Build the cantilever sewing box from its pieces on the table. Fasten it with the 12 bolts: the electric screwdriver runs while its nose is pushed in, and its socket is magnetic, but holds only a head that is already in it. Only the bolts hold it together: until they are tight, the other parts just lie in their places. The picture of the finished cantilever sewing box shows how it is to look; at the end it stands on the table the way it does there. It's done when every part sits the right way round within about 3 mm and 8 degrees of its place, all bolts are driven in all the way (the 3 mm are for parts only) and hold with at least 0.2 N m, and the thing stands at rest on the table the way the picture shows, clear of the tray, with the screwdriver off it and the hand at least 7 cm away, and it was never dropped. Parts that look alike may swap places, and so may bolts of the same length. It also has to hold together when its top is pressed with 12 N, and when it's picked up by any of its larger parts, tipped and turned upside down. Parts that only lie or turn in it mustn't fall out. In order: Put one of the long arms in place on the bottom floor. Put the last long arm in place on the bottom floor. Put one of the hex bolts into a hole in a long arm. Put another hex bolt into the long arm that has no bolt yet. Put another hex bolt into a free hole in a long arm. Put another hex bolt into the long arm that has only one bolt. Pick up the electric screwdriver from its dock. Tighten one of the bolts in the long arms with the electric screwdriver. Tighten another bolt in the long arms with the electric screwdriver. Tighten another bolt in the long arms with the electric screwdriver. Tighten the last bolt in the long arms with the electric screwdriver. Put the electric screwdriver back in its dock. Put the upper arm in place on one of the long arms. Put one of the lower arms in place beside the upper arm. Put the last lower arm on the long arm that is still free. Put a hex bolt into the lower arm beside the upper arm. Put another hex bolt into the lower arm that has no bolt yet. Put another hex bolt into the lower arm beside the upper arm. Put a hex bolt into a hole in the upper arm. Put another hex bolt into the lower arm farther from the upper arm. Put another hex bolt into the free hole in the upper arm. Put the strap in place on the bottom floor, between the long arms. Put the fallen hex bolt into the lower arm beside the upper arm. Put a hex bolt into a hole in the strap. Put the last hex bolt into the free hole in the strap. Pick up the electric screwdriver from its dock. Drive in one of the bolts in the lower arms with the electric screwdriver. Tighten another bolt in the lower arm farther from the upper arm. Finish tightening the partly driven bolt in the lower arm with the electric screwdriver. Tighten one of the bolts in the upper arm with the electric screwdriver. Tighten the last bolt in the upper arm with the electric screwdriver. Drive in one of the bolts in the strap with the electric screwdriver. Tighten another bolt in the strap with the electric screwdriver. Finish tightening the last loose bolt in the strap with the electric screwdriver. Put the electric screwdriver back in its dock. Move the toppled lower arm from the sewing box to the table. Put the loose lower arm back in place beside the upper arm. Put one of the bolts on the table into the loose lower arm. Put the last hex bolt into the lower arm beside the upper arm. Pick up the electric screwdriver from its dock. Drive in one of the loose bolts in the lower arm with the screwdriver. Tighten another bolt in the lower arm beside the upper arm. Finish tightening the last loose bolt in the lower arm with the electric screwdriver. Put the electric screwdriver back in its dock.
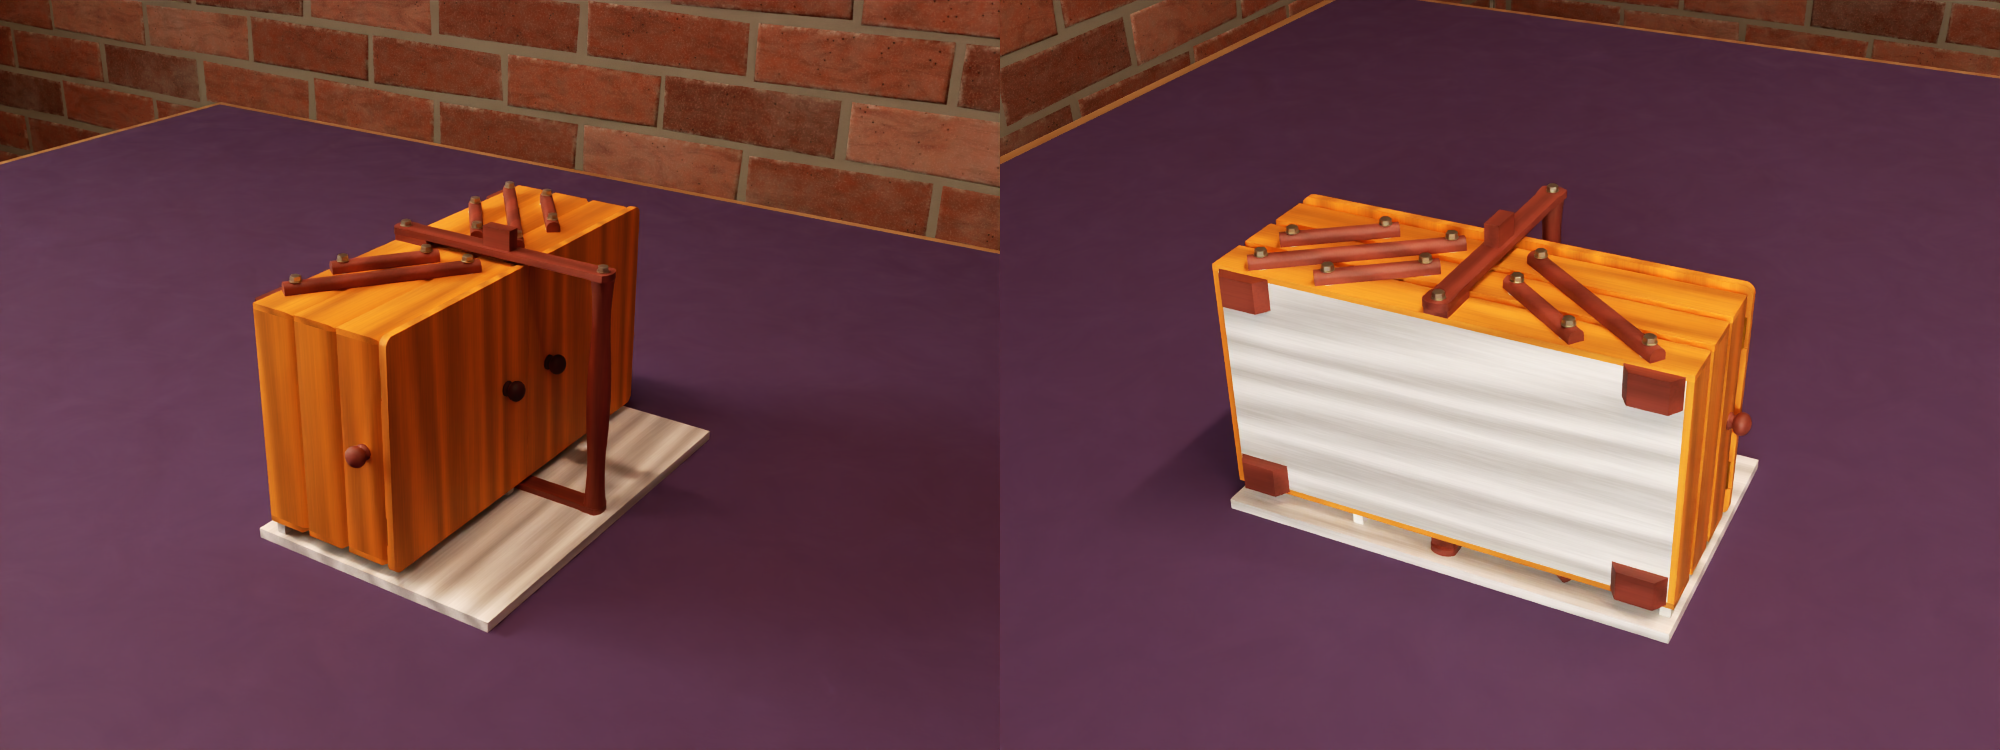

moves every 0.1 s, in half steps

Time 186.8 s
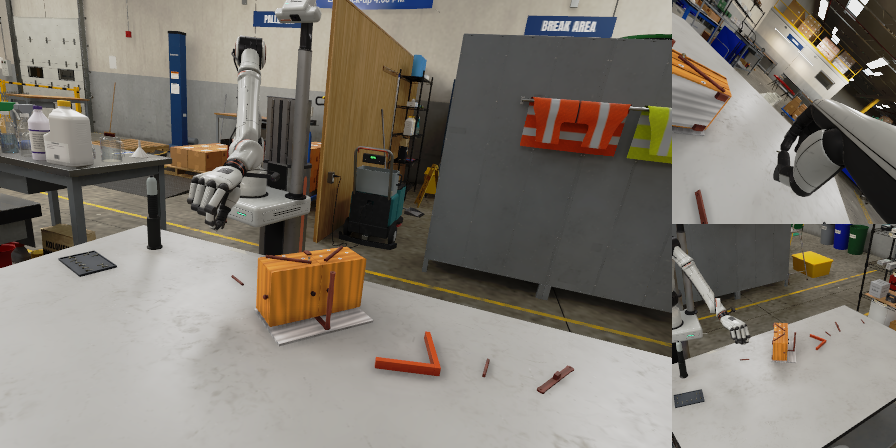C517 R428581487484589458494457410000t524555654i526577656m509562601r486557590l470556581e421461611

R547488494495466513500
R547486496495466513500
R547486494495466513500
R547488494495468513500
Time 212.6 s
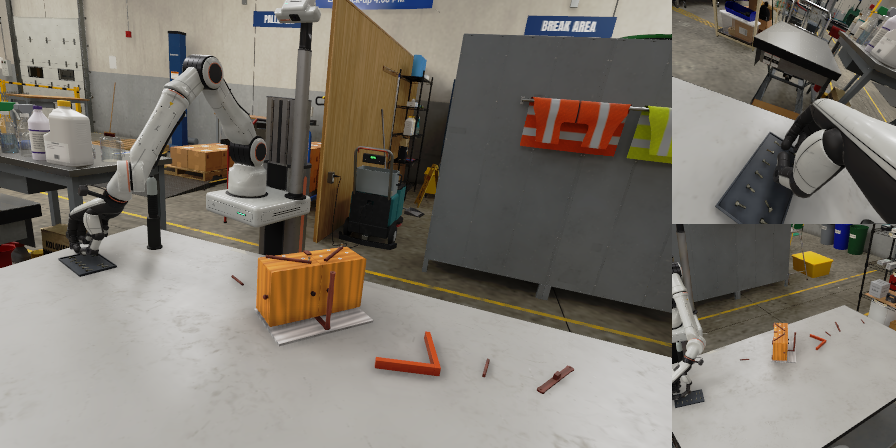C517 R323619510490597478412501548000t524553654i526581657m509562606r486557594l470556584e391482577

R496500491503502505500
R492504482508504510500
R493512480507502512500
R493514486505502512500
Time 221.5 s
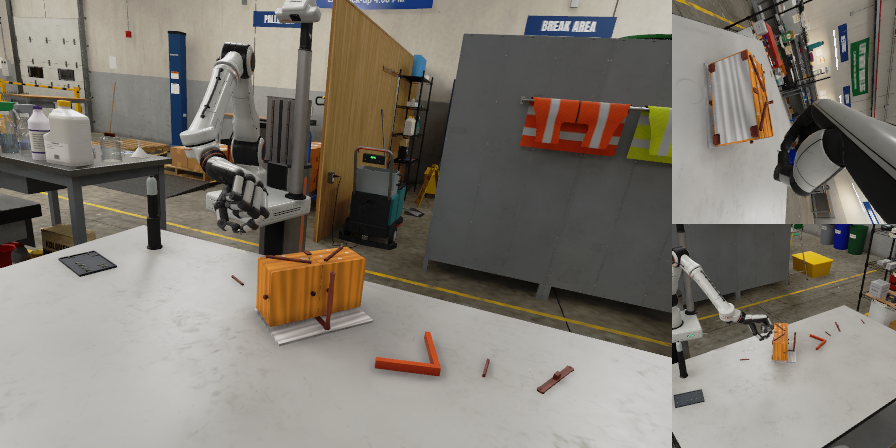C517 R451572459506577436594475478000t524556654i526577656m509562601r486557590l470557581e416470588

R577498499503464511500
R578500504505466512500
R584500503507466514500
R588500504509468515500
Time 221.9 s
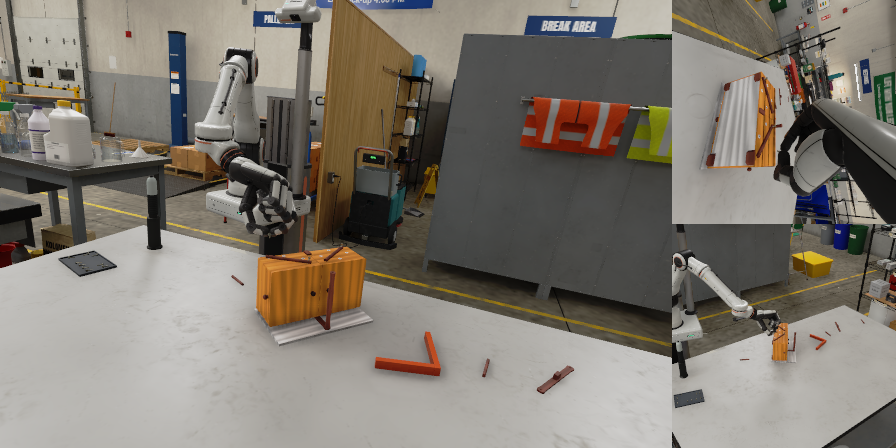C517 R471573460515581443599487507000t524556654i526577657m509562601r486557590l470557581e421474581

R587504508511472515500
R582506511509476515500
R571508512507482512500
R557512511506488508500
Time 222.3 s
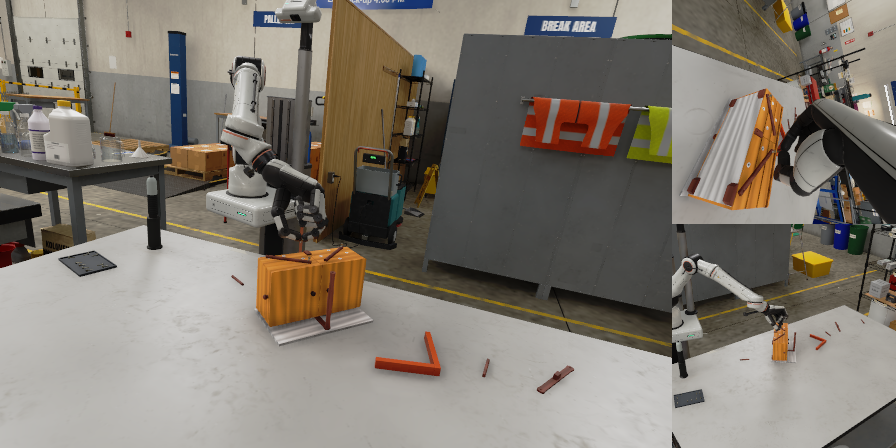C517 R489575462514586452597498524000t524556654i526577657m509562601r486557590l470557581e428481574

R543514509503492505500
R527514507501494502500
R512514503
R501512502
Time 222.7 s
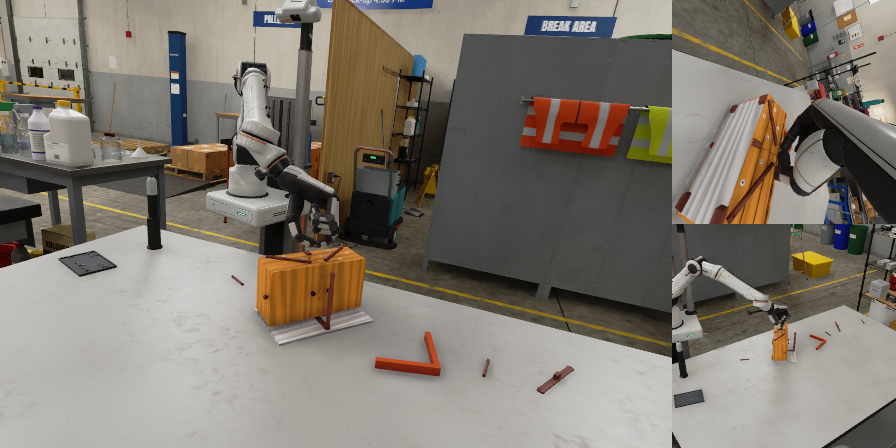C517 R496579463513588454596500529000t524556654i526577657m509562601r486557590l470557581e432484572

hold
hold
R499498502
hold
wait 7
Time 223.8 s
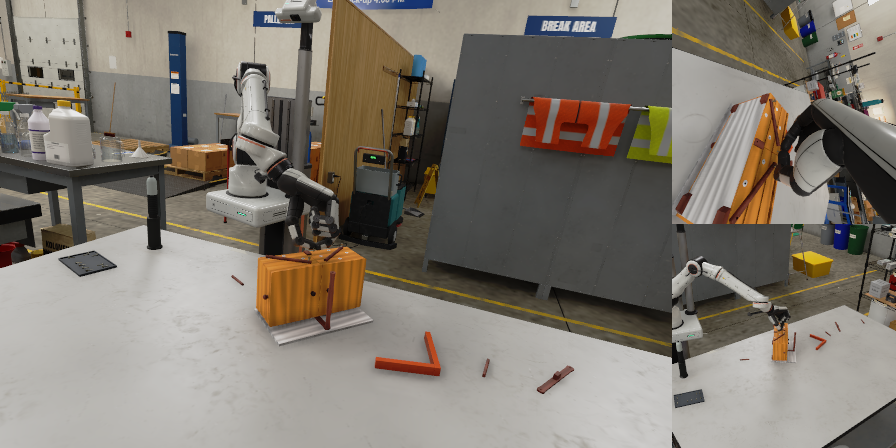C517 R496580463514588454596500529000t524556654i526577657m509562601r486557590l470557581e432484571

R503498503
R514500502
R525502500
R527504501
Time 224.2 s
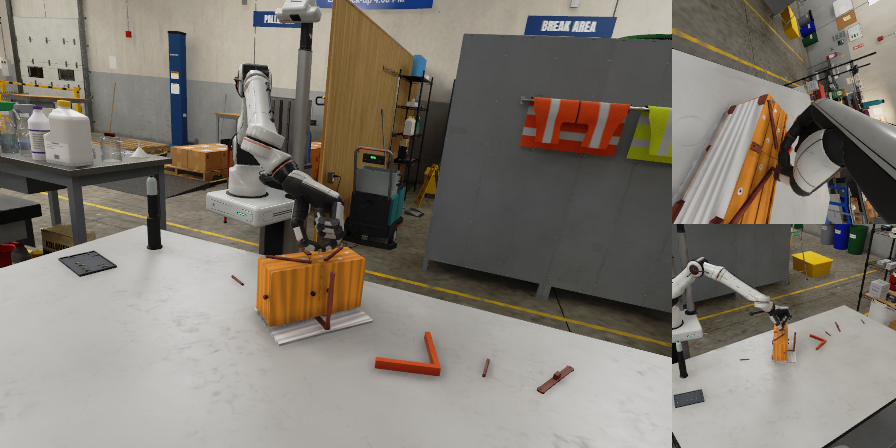C517 R500581462514588454596500529000t524556654i526577657m509562601r486557590l470557581e433485571

R523504500
R518504503
R512506503
R506504502
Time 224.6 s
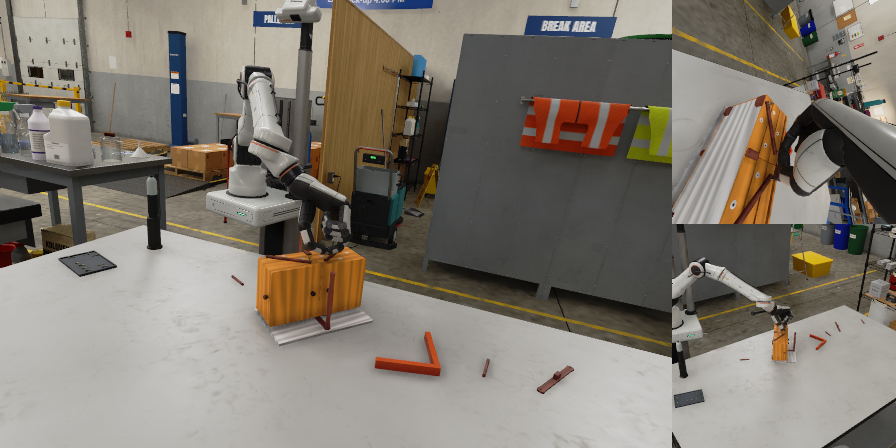C517 R503582462514588454596500529000t524556654i526577657m509562601r486557590l470557581e435486570

R502502501
hold
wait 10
R499498502
R501500502
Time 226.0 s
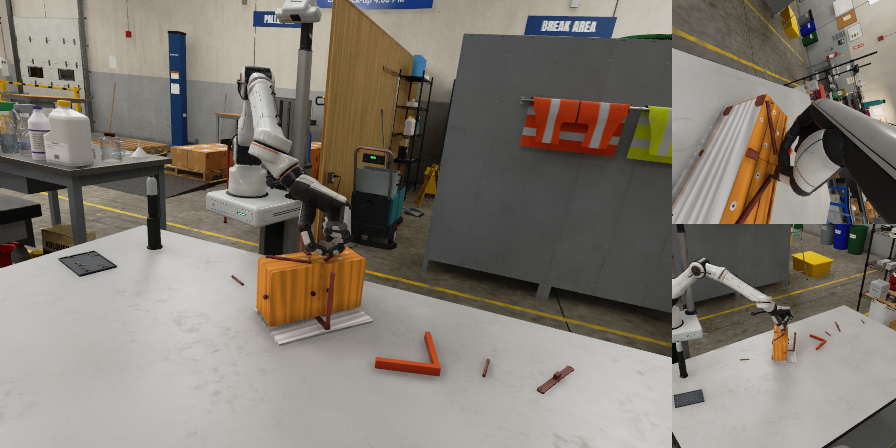C517 R504583462514588454596500529000t524556654i526577657m509562601r486557590l470557581e435487570

hold
R499500502
R499500502
hold
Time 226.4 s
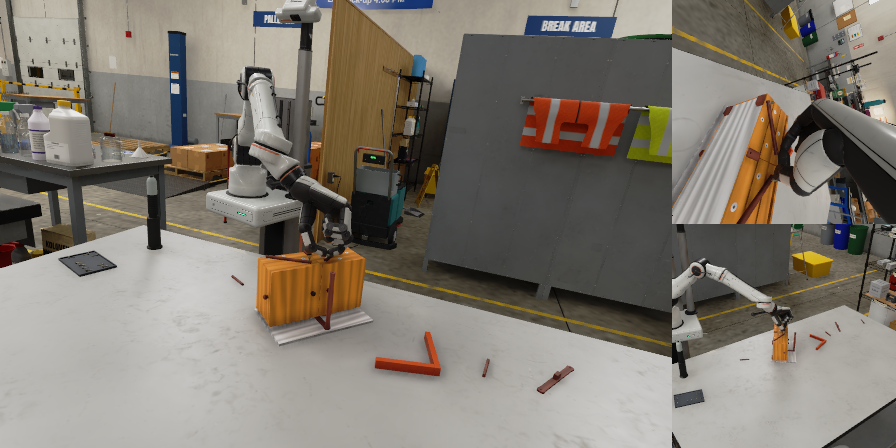C517 R504583462514588454596500529000t524556654i526577657m509562601r486557590l470557581e435487569

R501498502498500499500
R499498502496500499500
R499498502494500498500
R497498503490500497500
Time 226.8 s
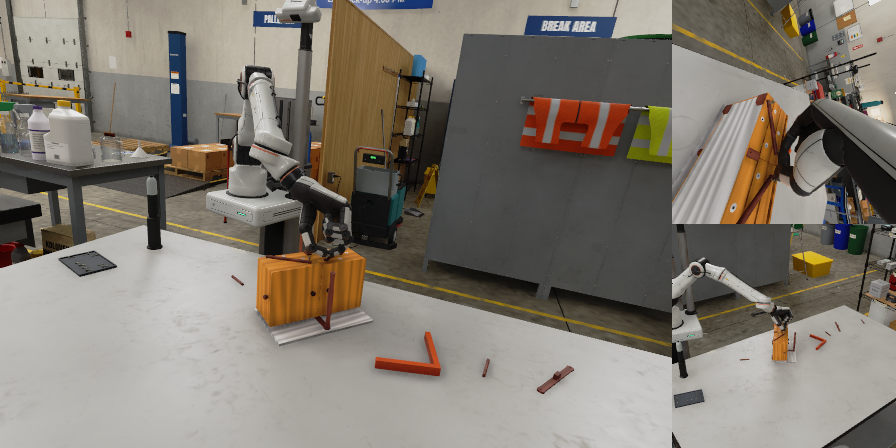C517 R504583462515586451596500529000t524556654i526577657m509562601r486557590l470557581e435486570

R497498505488500497500
R497498505488500497500
R499496504488500497500
R498498506488500497500
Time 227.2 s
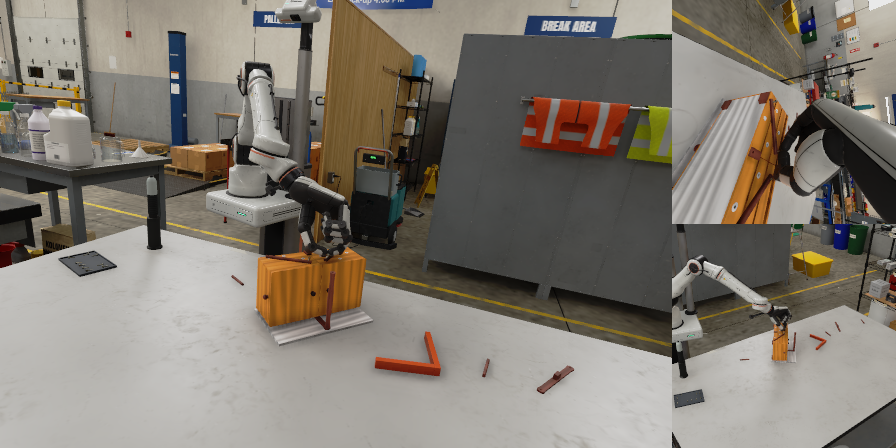C517 R504583462517581444596500529000t524556654i526577657m509562601r486557590l470557581e435483573

R498498506488500497500
R499498504489500495500
R499498504489500495500
R498500506488500497500
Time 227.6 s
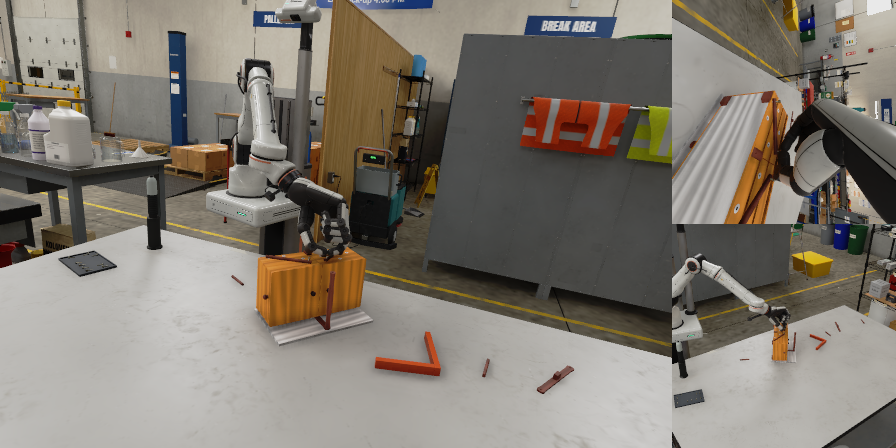C517 R504583462519575437596500528000t524556654i526577657m509562601r486557590l470557581e434481575

R498498506490500497500
R499498504490500497500
R499500504488500497500
R498500506488500497500
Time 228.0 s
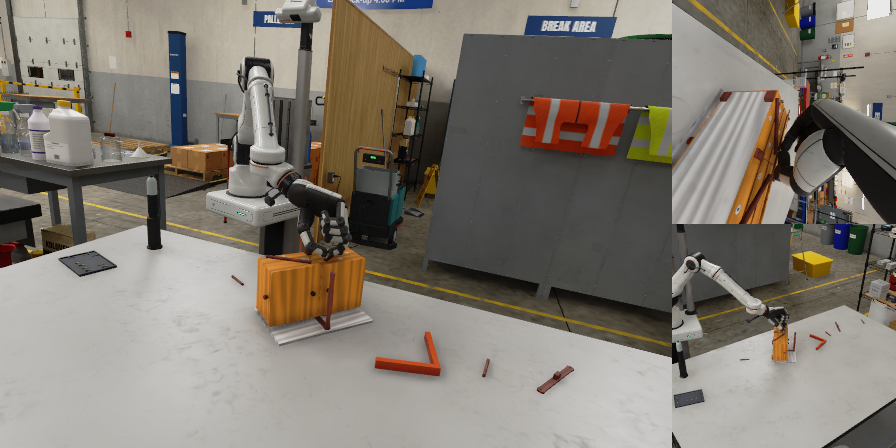C517 R504583462520570431596500528000t524556654i526577657m509562601r486557590l470557581e433480577

R498498506490500497500
R499496504490500497500
R499498504490498497500
R499500504490498497500
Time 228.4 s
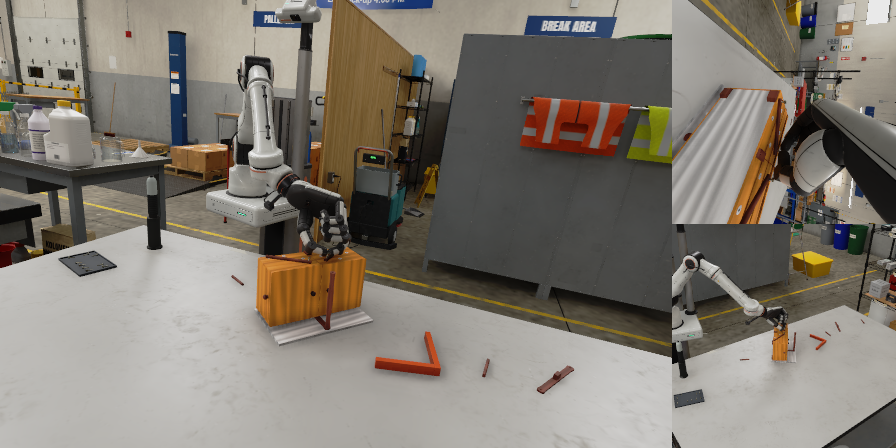C517 R504582463522564426596500529000t524556654i526577657m509562601r486557590l470557581e433479578

R497500505490500497500
R497500505489500495500
R498500506489500495500
R499500504488500497500
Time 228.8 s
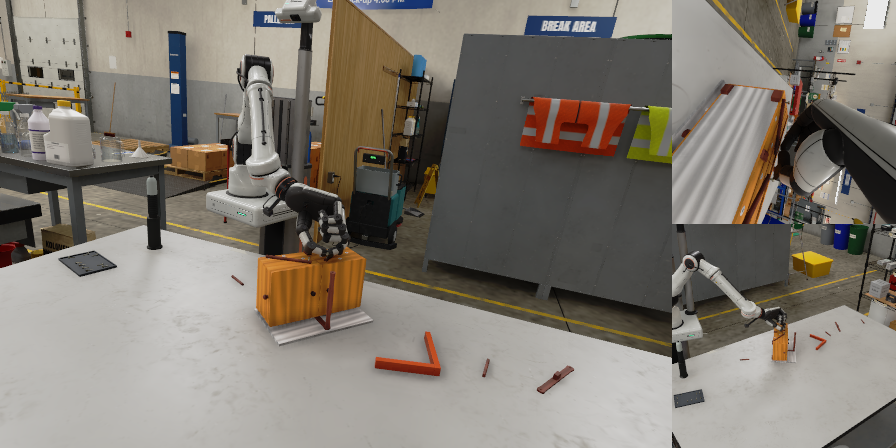C517 R504582463524558422596500529000t524556654i526577657m509562601r486557590l470557581e433478578

R499500504488500497500
R497500503490500497500
R497500503494500498500
hold
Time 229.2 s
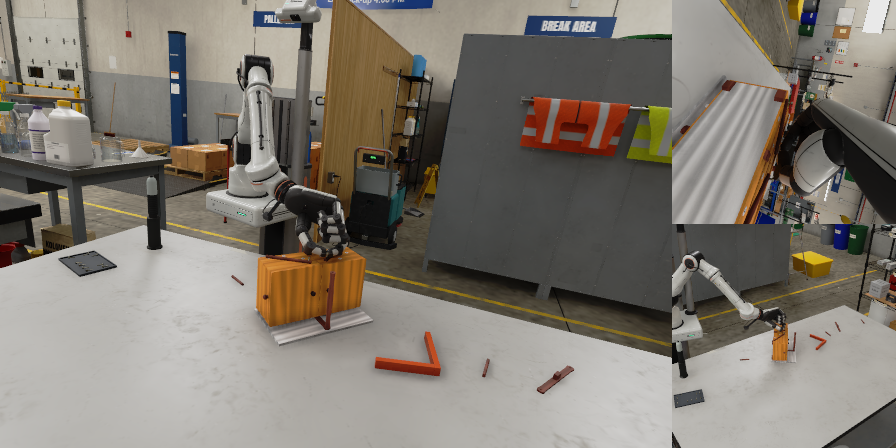C517 R503582463525552418596500529000t524556654i526577657m509562601r486557590l470557581e433478579

hold
hold
hold
hold
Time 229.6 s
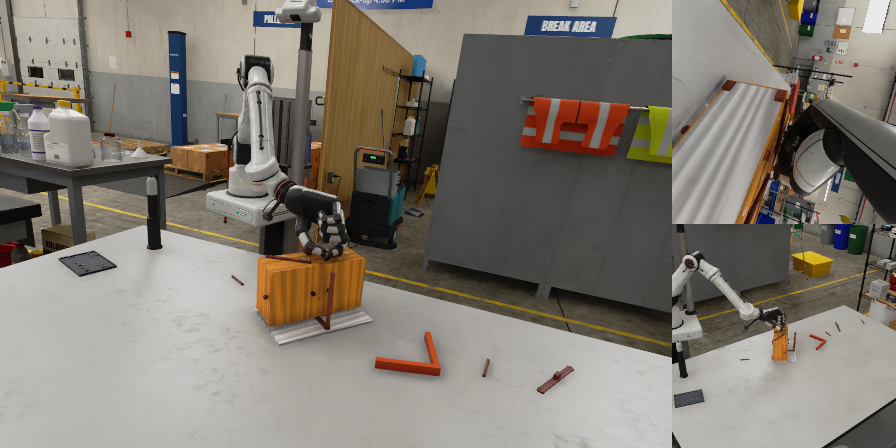C517 R503583463524552418596500529000t524556654i526577657m509562601r486557590l470557581e433478578

R499500504494500498500
R499500504490500497500
R498502506488500497500
R501500504488500497500
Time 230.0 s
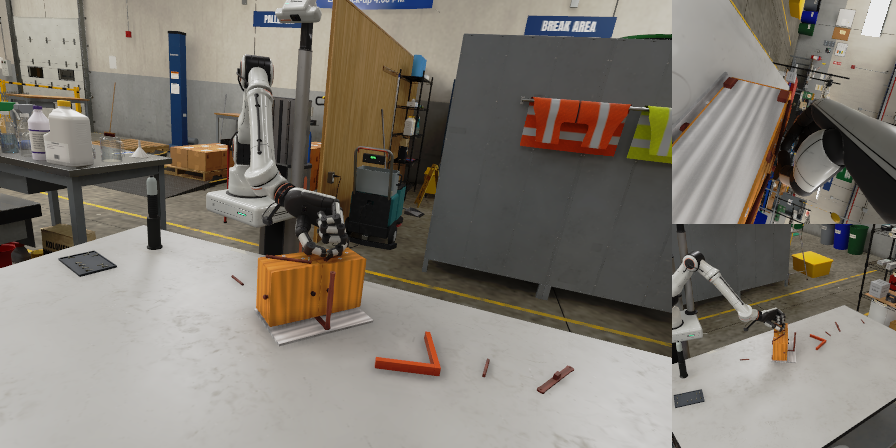C517 R503583463525546415596500529000t524556654i526577657m509562601r486557590l470557581e433478578

R501500504492500498500
R499500504494500498500
hold
hold
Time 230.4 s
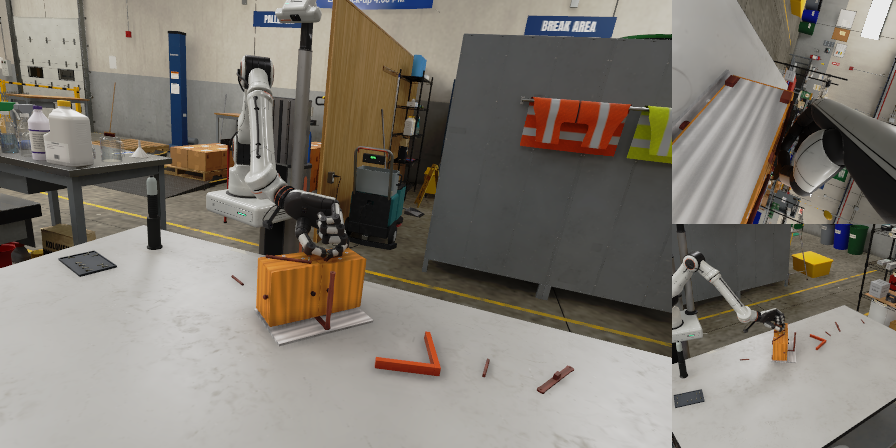C517 R503583464526543413596501529000t524556654i526577657m509562601r486557590l470557581e433478578

hold
hold
R499498502
hold
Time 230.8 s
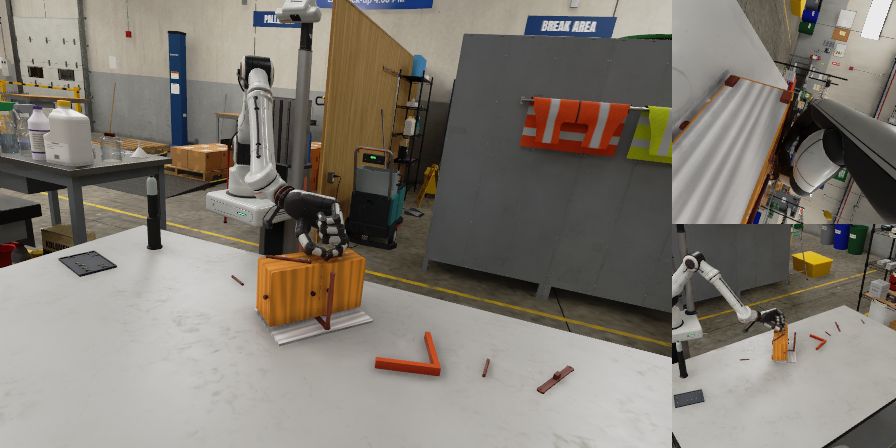C517 R504583463526543413596501529000t524556654i526577657m509562601r486557590l470557581e433479578

hold
R499494502
R499490502
R499488502
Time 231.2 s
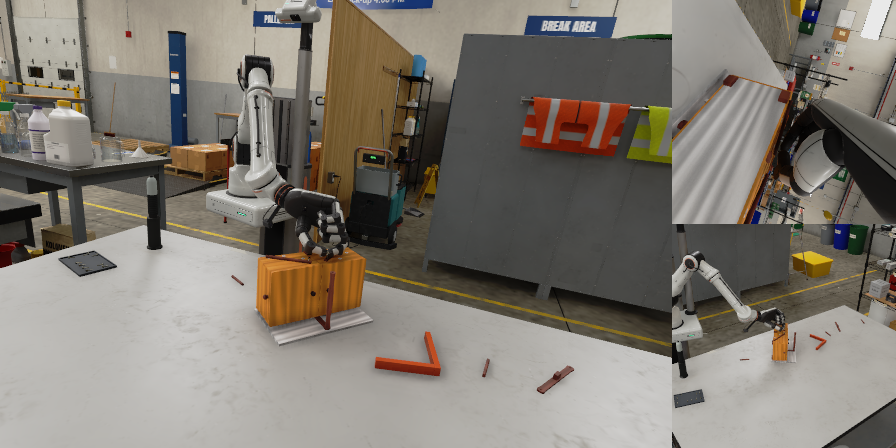C517 R504582464526543413596501529000t524556654i526577657m509562601r486557590l470557581e433478578

R499490502
R498490501
R498488501
R500488500512500503500
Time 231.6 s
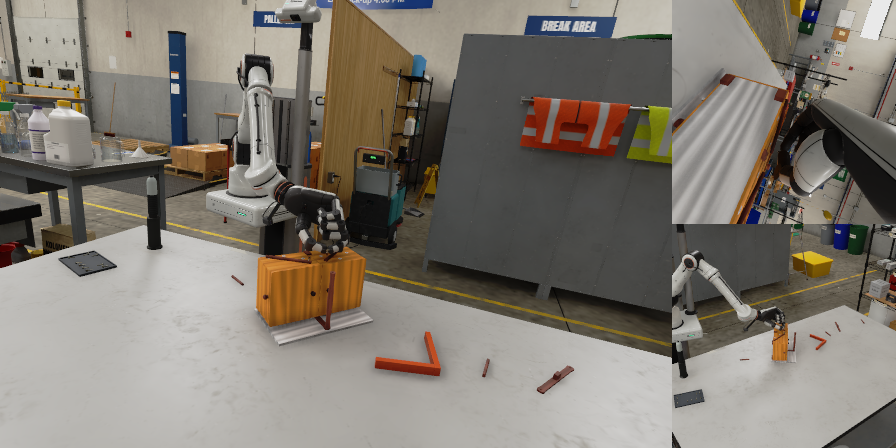C517 R503580464526544414596501529000t524556654i526577657m509562601r486557590l470557581e433477579

R501488498523500506500
R501486498529500508500
R501488498533500509500
R501488496532500510500
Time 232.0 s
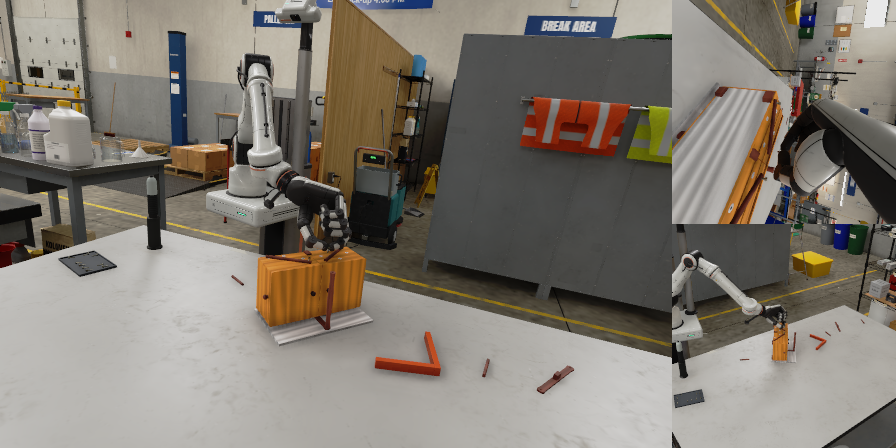C517 R504579463522563426596500529000t524556654i526577657m509562601r486557590l470557581e432477580

R499490496530500510500
R501490498531500508500
R499490498533502509500
R501492496533502509500
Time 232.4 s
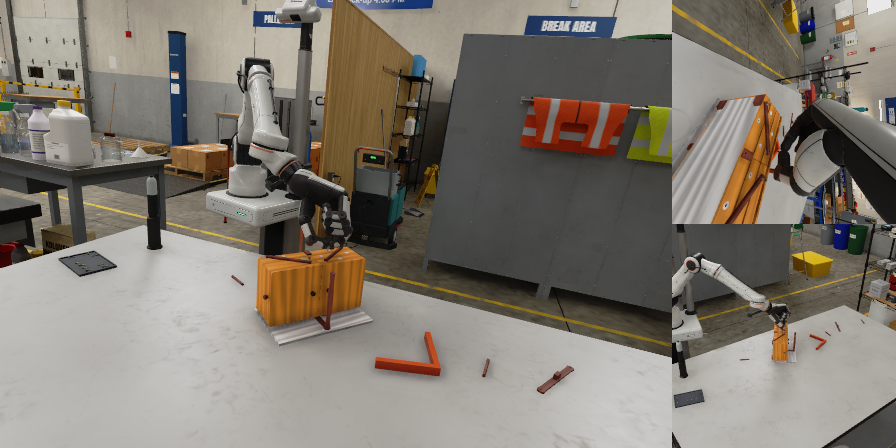C517 R504578463517580443596500529000t524556654i526577657m509562601r486557590l470557581e434480576

R501492496533500509500
R501494496532500510500
R501494496530502510500
R501494496531502508500
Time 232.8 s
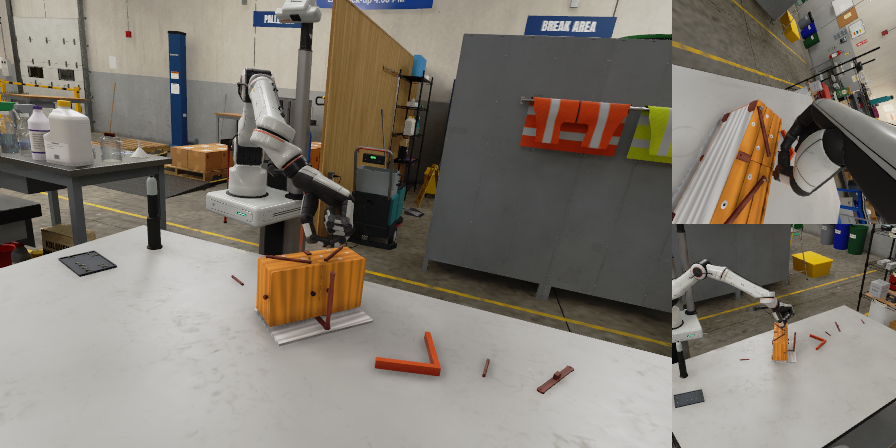C517 R504578463511593464596500529000t524556654i526577657m509562601r486557590l470557581e436489568

R501494496531500508500
R499496498521500506500
R499498502
hold
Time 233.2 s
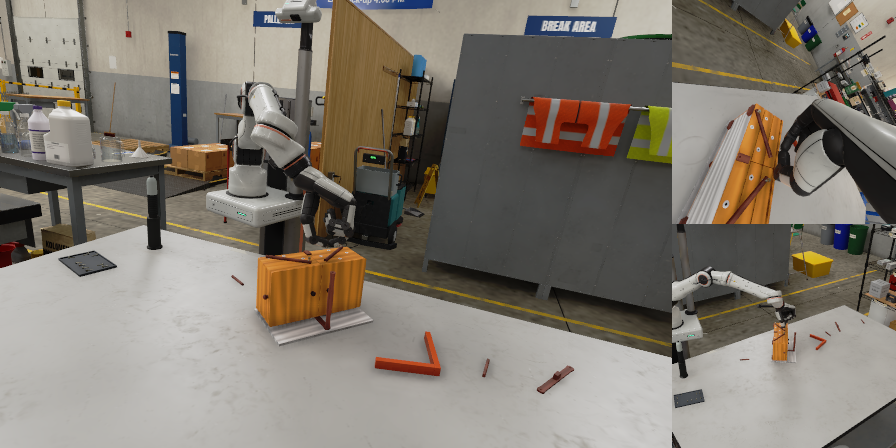C517 R503578463507597476596500529000t524556654i526577657m509562601r486557590l470557581e438499561

hold
hold
hold
hold
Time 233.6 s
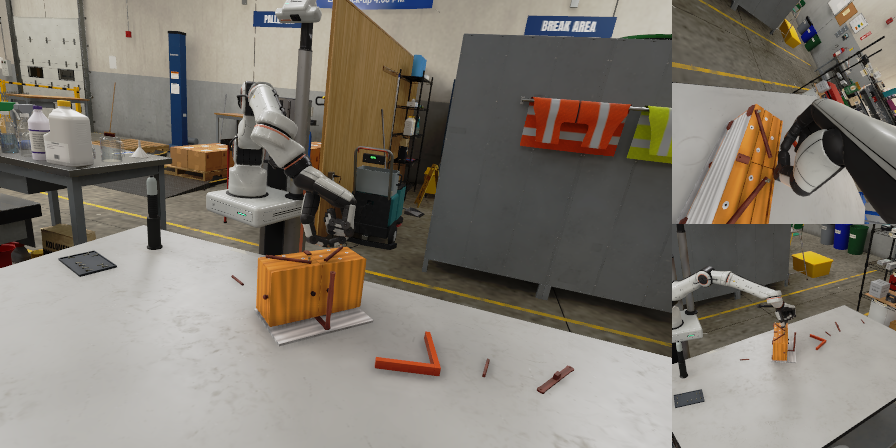C517 R504578463507597476596500529000t524556654i526577657m509562601r486557590l470557581e438498561

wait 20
R497494503
R484486504502504501500
R470480505504506501500
R453480504506508500500
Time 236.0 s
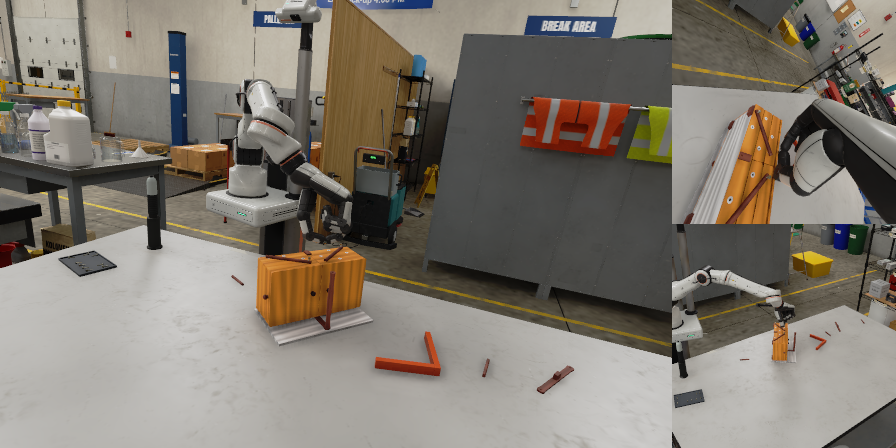C517 R500575463507597477596500526000t524556654i526577657m509562601r486557590l470557581e436496562

R443486506509510498500
R428490506511512499500
R419494510513512499500
R408500513515514500500
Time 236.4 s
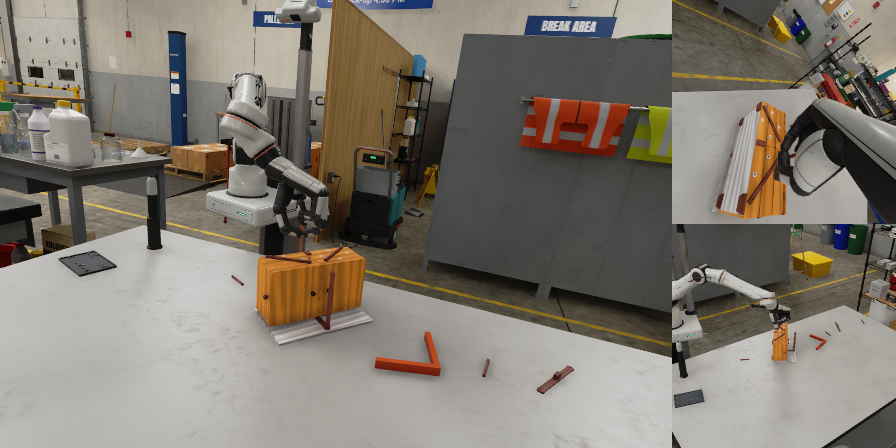C517 R488574464506598483598497519000t524556654i526577657m509562601r486557590l470557581e430492563

R401506516515516500500
R400510518515514500500
R402510520515514498500
R403516523515514498500
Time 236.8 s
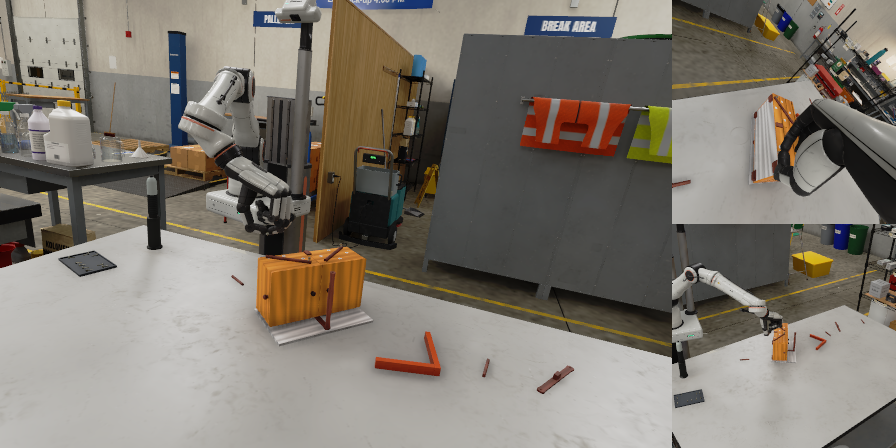C517 R464576468507600494600494506000t524556654i526577657m509562601r486557590l470557581e420489565

R402520526515514500500
R404522527513514499500
R406522529513514497500
R403522531513514497500
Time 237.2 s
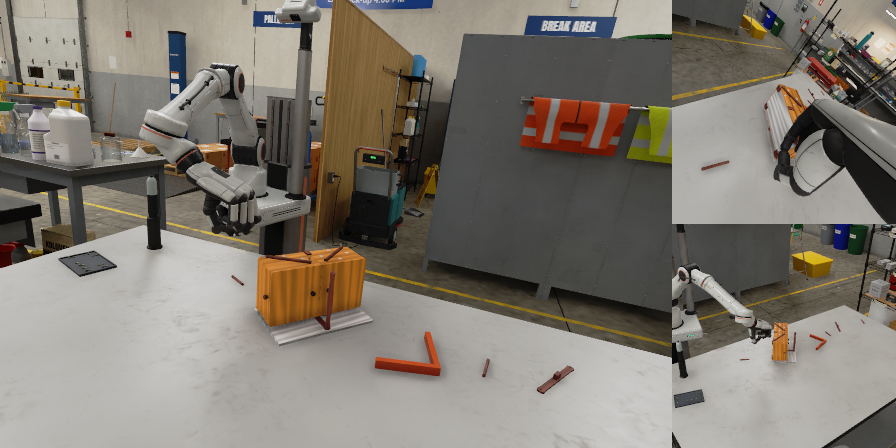C517 R443581474509600503599491494000t524556654i526577657m509562601r486557590l470557581e411487566

R403522531511514499500
R404526529511514499500
R407530525509514498500
R407534525509516498500
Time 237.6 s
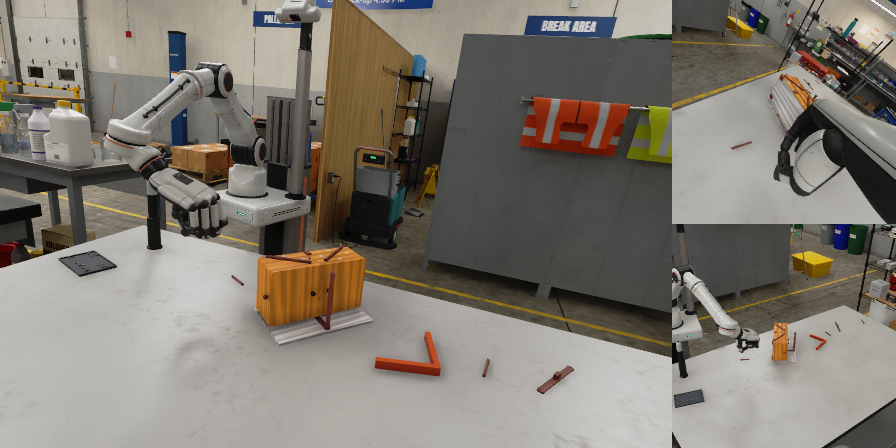C517 R421587480512599509598489482000t524556654i526577657m509562601r486557590l470557581e401488568

R411532526509516498500
R409530526508516500500
R405530525506516500500
R402530526506518500500
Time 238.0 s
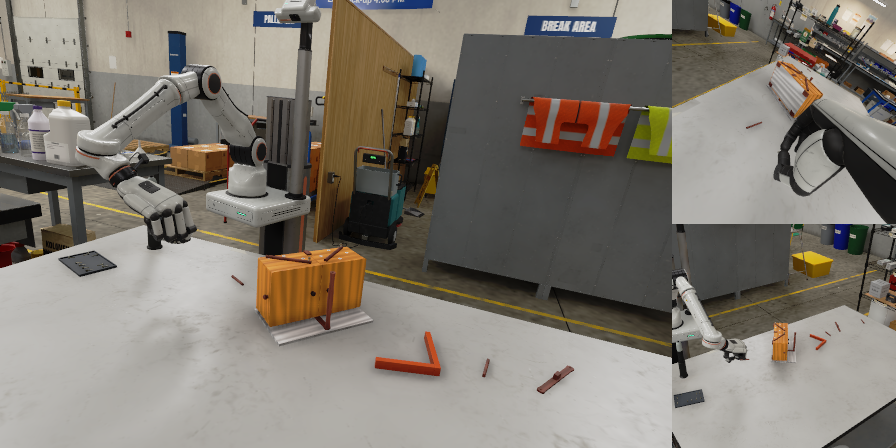C517 R401594485516598513594489469000t524556654i526577657m509562601r486557590l470557581e391490569

R404530527506518502500
R406530527506518502500
R408530528506520502500
R406532529505522503500
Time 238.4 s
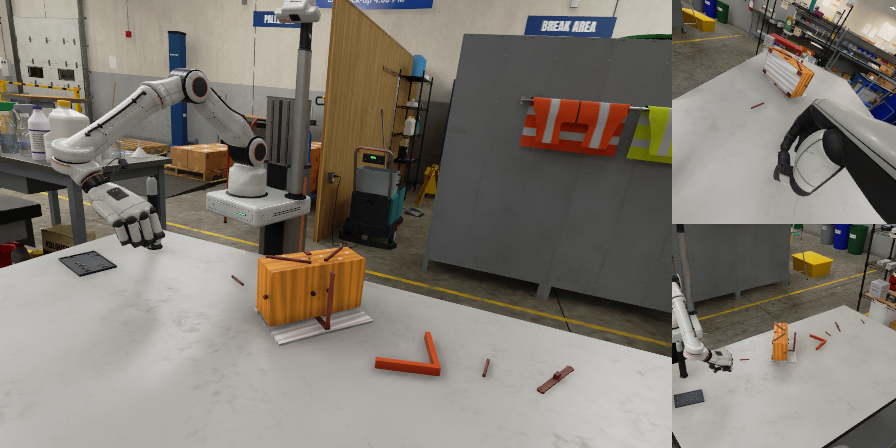C517 R383600490519597515590490457000t524556654i526577657m509562601r486557590l470557581e381494570

R406528527505522505500
R406528527505522505500
R404528527505522505500
R408528528505522505500
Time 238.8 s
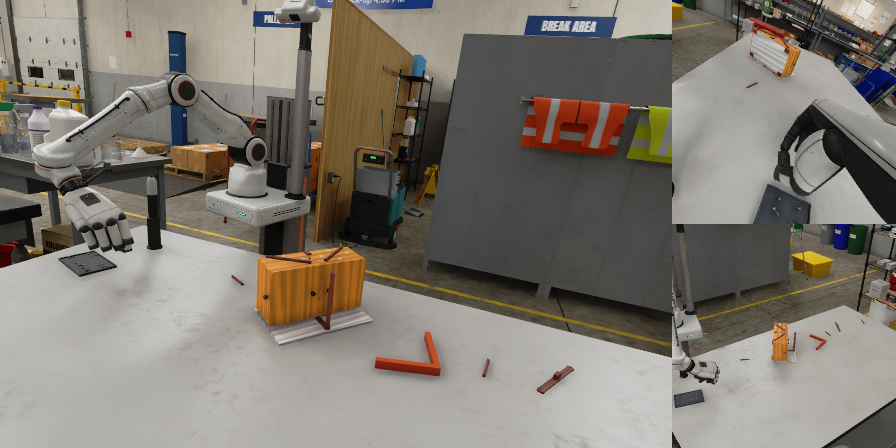C517 R362607496519597516581494441000t524556654i526577657m509562601r486557590l470557581e371498574

R414526529504522507500
R420524529504522507500
R429520527502520507500
R439518521502516507500
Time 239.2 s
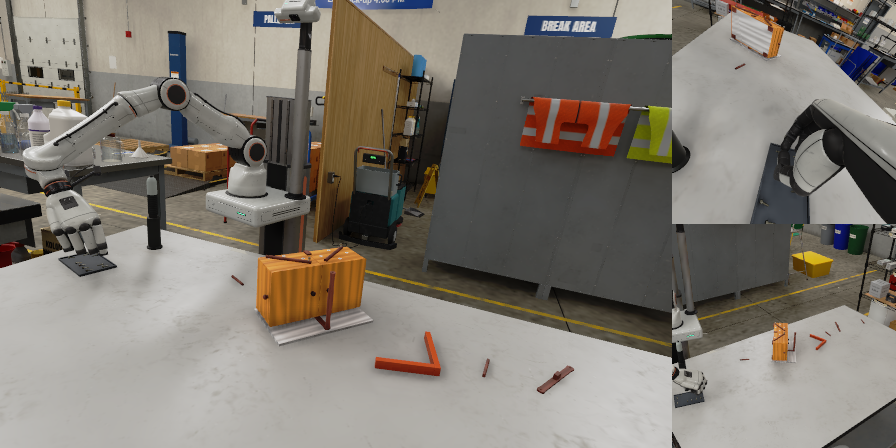C517 R343614502520597516570498428000t524556654i526577657m509562601r486557590l470557581e363501578

R450518518502514507500
R468522512501510504500
R482522506
hold
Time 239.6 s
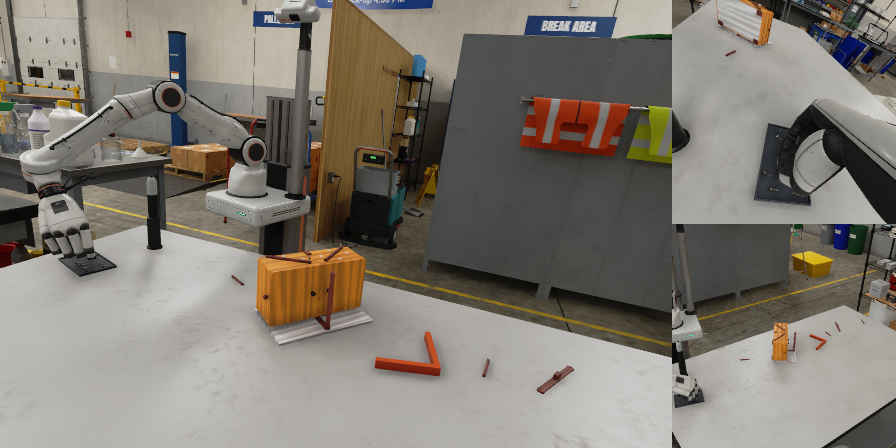C517 R333619506519597516563501422000t524556654i526577657m509562601r486557590l470557581e360504579

R500502500501500502500
hold
R502498501499500502500
hold
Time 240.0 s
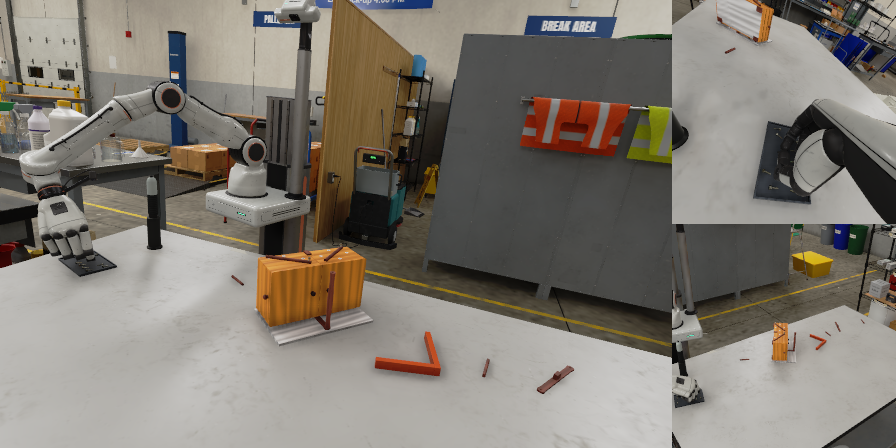C517 R333620506518597516563502422000t524556654i526577657m509562601r486557590l470557581e360504579

hold
hold
hold
R499502502
R499504502
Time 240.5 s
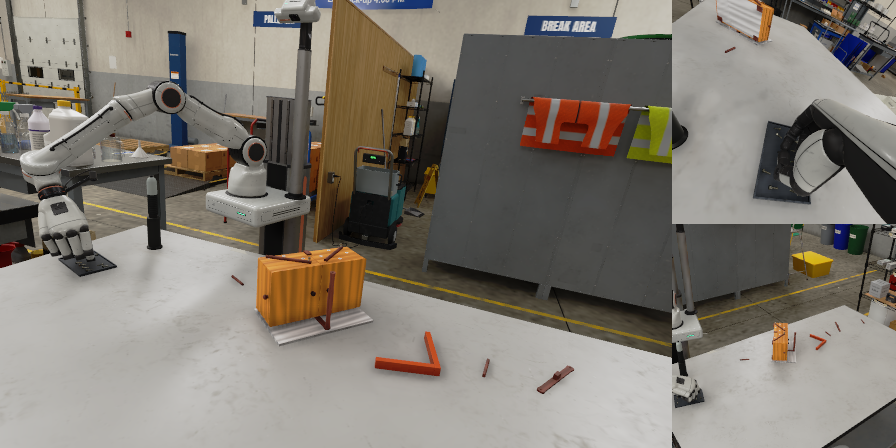C517 R333620506517597516563502422000t524556654i526577657m509562601r486557590l470557581e360504579

R500506500
R500506500
R499506502
R499504502
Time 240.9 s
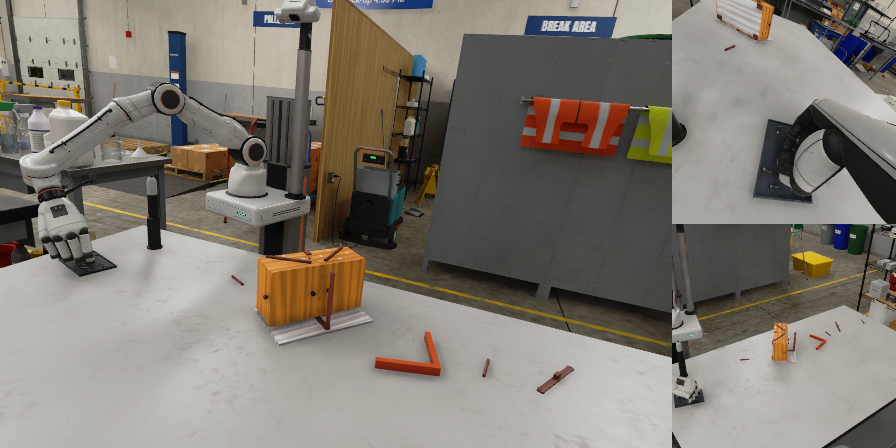C517 R332622505518597516563502422000t524556654i526577657m509562601r486557590l470557581e359505578

hold
hold
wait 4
Rt500499500i500501500m500500501r500500501l500499501
Rt500497500i499503500m500500503r500500503l500499502
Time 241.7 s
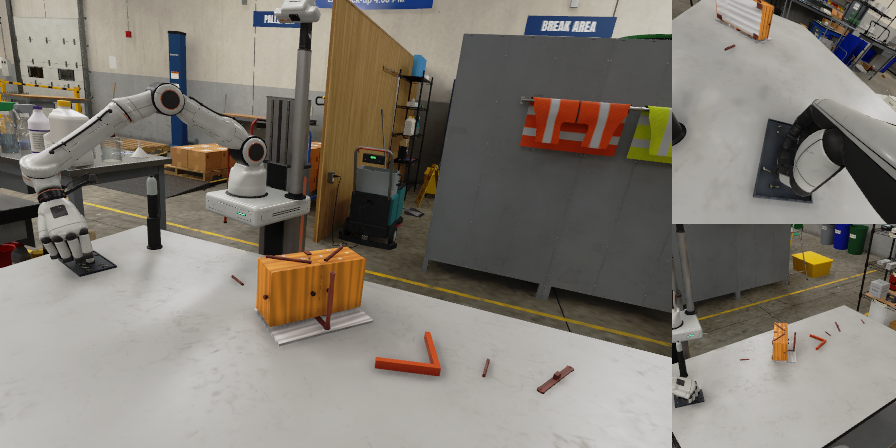C517 R332622505517597516563502422000t524556654i526577656m509562601r486557590l470556581e359505578

Rt500496500i499504500m500500504l500500503
Rr500500503l500500503
Rm500500502
hold
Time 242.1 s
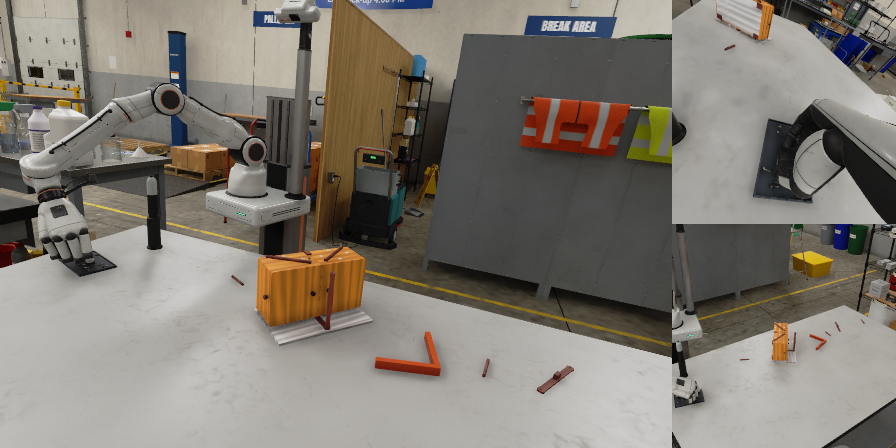C517 R332622505517597516563502422000t524552654i526581657m509562605r486557594l470556584e359505578

R500492500
R500488500t500501500
R493486496
R488486491
